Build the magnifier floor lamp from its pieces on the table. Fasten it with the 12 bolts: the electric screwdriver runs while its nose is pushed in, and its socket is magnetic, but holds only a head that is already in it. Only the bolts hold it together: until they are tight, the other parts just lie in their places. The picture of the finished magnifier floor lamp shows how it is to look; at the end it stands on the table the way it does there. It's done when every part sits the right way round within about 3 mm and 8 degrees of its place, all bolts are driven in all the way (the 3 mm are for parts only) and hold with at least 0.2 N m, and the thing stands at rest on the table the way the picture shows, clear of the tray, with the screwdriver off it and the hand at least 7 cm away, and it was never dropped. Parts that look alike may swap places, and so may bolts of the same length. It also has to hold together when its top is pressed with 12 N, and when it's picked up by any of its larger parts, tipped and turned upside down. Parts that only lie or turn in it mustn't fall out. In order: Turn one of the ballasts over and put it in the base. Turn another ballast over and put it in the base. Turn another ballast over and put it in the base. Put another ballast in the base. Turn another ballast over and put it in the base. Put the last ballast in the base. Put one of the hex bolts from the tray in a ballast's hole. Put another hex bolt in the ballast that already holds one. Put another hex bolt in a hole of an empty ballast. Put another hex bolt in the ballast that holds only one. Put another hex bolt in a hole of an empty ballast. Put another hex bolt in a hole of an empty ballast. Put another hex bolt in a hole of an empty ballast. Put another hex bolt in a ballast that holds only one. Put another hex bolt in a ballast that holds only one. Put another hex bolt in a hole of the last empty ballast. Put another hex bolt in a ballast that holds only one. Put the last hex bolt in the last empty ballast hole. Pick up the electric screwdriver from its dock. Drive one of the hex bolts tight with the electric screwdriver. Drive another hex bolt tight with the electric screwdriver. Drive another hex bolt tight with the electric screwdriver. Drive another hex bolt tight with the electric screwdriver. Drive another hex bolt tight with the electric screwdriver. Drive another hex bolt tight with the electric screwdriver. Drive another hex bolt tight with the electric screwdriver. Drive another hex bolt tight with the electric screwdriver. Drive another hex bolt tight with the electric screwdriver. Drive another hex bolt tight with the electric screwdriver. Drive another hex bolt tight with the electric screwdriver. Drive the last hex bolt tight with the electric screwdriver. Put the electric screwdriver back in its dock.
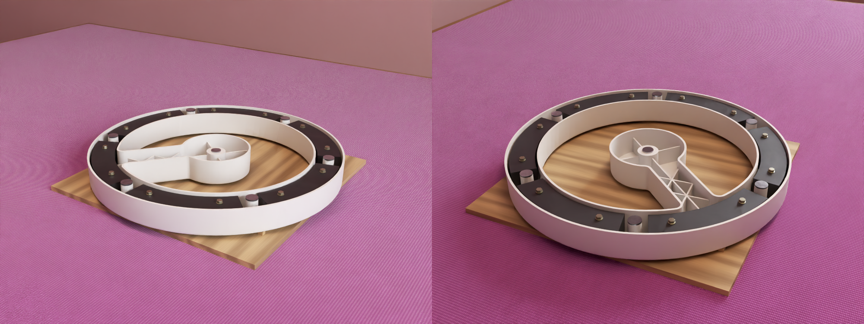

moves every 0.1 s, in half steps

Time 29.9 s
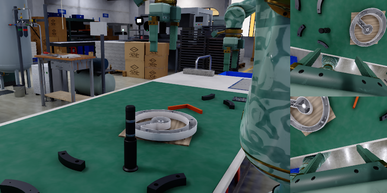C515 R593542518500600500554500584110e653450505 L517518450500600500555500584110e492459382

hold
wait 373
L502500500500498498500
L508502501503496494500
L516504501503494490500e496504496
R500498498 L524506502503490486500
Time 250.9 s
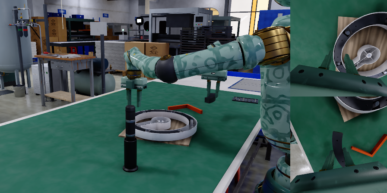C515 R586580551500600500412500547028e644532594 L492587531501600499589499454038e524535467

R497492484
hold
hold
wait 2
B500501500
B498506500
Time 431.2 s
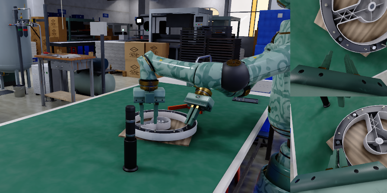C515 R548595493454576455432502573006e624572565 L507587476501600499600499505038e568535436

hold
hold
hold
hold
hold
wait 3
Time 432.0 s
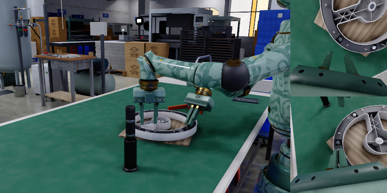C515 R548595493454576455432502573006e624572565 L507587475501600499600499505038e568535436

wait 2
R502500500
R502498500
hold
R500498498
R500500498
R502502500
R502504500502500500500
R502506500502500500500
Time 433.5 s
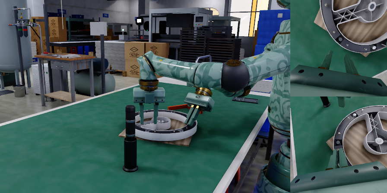C515 R548595493454576455432501573006e624572565 L507587476501600499600499505038e568535436

hold
hold
hold
hold
hold
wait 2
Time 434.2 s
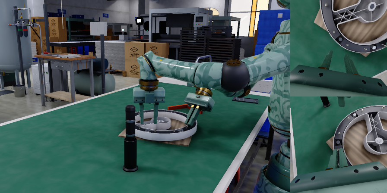C515 R548595493454576455432501573006e624572565 L507587476501600499600499505038e568535436

hold
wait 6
R502498502
hold
hold
R500500500
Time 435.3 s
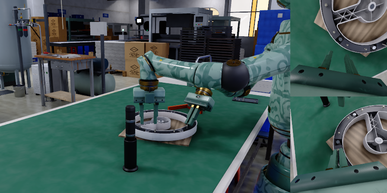C515 R548595493454577455432501573006e624572565 L507587476501600499600499505038e568535436

R500502500
hold
R500504500
hold
R500502500
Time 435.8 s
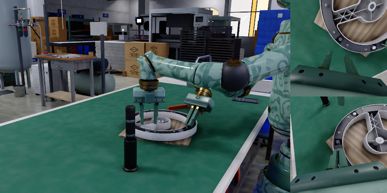C515 R548596493454577455432501573006e624572565 L507587475501600499600499505038e568535436

hold
hold
R500500500
hold
hold
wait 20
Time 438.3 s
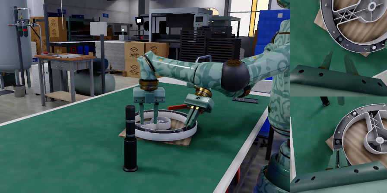C515 R548596493454577455432501573006e624572565 L507587476501600499600499505038e568535436

hold
hold
hold
hold
hold
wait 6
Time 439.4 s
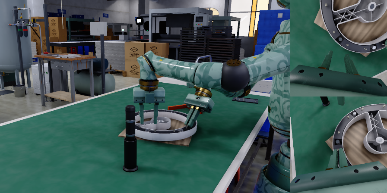C515 R548596493454577455432501573006e624572565 L507587476501600499600499505038e568535436

hold
hold
hold
hold
hold
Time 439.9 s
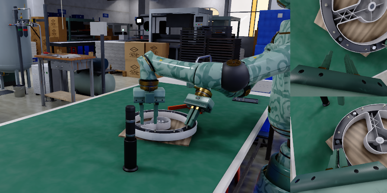C515 R548596493454577455432501573006e624572565 L507587476501600499600499505038e568535436

hold
hold
hold
hold
hold
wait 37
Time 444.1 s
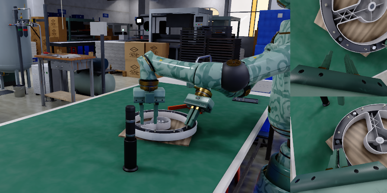C515 R548596493454577455432501573006e624572565 L507587476501600499600499505038e568535436

hold
hold
hold
R502500500500500500514
R502500500500500500506
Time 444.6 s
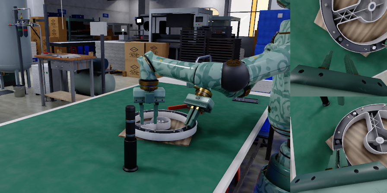C515 R548596493454577455432501573019e624572565 L507587476501600499600499505038e568535436

R500498500
R502488500
R504476502
R513468517496506498500
R525468536491514491500
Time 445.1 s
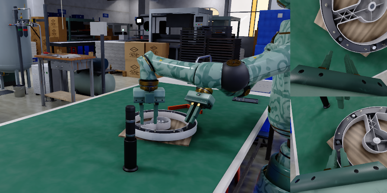C515 R549592495454576455433503574012e625572566 L507587475501600499600499505038e568535436

R537480556485520487500
R544496568483524484500
R550504575482526482500
R551504577482526480500
R549502577482526480500
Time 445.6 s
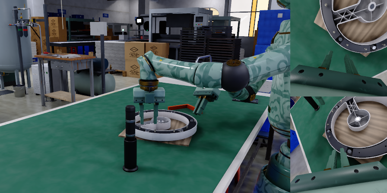C515 R560590511454576453450522584012e637582576 L507587476501600499600499505038e568535436

R549502577482526480500
R549504577484526480500
R551504577484528480500
R552502573482526480500
R552502571482526480500
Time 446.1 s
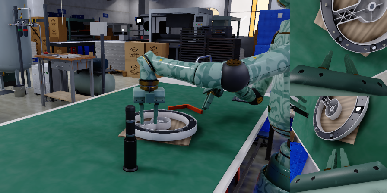C515 R575590534456575451481546587012e653588587 L507587476501600499600499505038e568535436

R552502571482526478500e559508535
R554504573482526478500
R552504575484526480500
R552502575484526478500
R550502575482526478500e560490548
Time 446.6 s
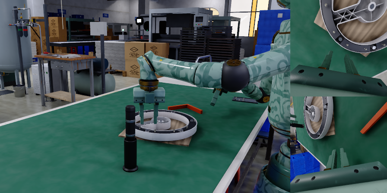C515 R589590554458575449513561579012e670588599 L508587476501600499600499505038e568535437

R550502575482526480500
R550502575484526478500e564480544
R550500575484526478500
R552502575482526478500e569472540
R552504575484526478500
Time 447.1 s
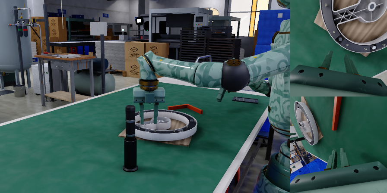C515 R602591575459574447543567560012e689583611 L508587476501600499600499505038e568535437

R550504575484526478500e564468530
R550502575482526478500
R550502573484526478500e558464523
R548502573484526478500
R550504575484526478500e549462518
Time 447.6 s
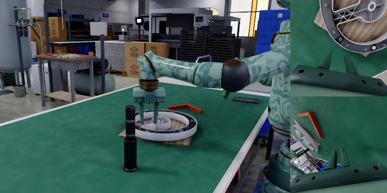C515 R616591596461574445569563536012e706573618 L508587476501600499600499505038e568535436

R551504579484526476500
R551502577484526476500e539460516
R548502575484524478500
R548504575484524478500
R550504573484526476500e525462516
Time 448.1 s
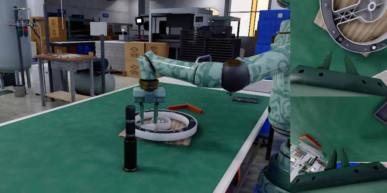C515 R628592615463573443585552511012e717562622 L508586475501600499600499505038e568535436

R550502573484526476500
R550502575484526476500
R550500575486524477500e512462521
R550500575486524477500
R552502575486524477500
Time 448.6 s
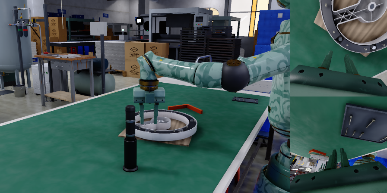C515 R643592638464572440593529479012e721551628 L508587476501600499600499505038e568535436

R553504577486526477500
R552502575484526476500e492464527
R548504573486524477500
R539516554488520479500
R527528533491516483500
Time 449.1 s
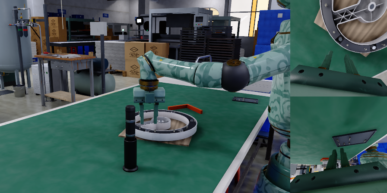C515 R655594657466571438590505456012e719541635 L508587476501600499600499505038e568535436

R513530511495510490500
R500522496
R497512494
hold
hold
